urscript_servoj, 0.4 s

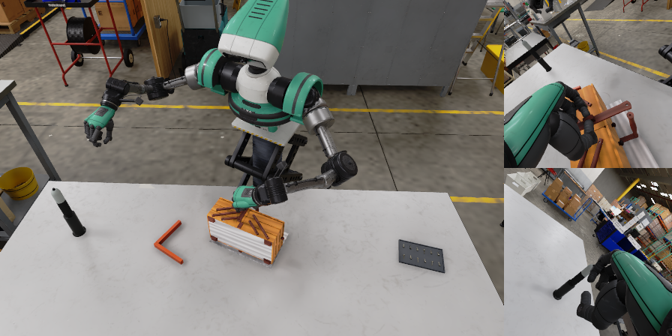R joints 53 59 -18 108 58 -67 11, 608 -310 291, 37 2 -93, 90 25 36, 8, tips 18 31 107, 18 63 108, 7 44 74, -10 40 66, -21 39 60. L joints 60 50 -31 89 104 -98 -45, 488 229 188, -20 -10 -97, -17 98 -6, 0, tips 18 -36 106, 19 -55 107, 7 -45 63, -10 -43 56, -22 -42 51. Torso joints 206. Base. Camera 1087 646 1053, -60 -40 -69, -54 84 -1
servoj([0.9218, 1.0256, -0.3153, 1.8763, 1.0038, -1.1669, 0.1946]) # right
rq_move(235) # right
set_thumb([0.018, 0.031, 0.107]) # right
set_index([0.018, 0.063, 0.108]) # right
set_middle([0.007, 0.044, 0.074]) # right
set_ring([-0.010, 0.040, 0.066]) # right
set_little([-0.021, 0.039, 0.060]) # right
servoj([1.0397, 0.8703, -0.5375, 1.5565, 1.8069, -1.7039, -0.7790]) # left
rq_move(255) # left
set_thumb([0.018, -0.036, 0.106]) # left
set_index([0.019, -0.055, 0.107]) # left
set_middle([0.007, -0.045, 0.063]) # left
set_ring([-0.010, -0.043, 0.056]) # left
set_little([-0.022, -0.042, 0.051]) # left
set_torso([0.206])
set_base([0.000, 0.000, 0.0000])

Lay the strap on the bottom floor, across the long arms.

set_middle([0.007, 0.043, 0.074]) # right
servoj([0.9915, 0.8721, -0.5415, 1.5543, 1.7880, -1.6675, -0.8138]) # left
set_thumb([0.018, -0.040, 0.104]) # left
set_index([0.020, -0.051, 0.104]) # left
set_little([-0.021, -0.041, 0.052]) # left
set_base([0.000, 0.000, -0.0002])
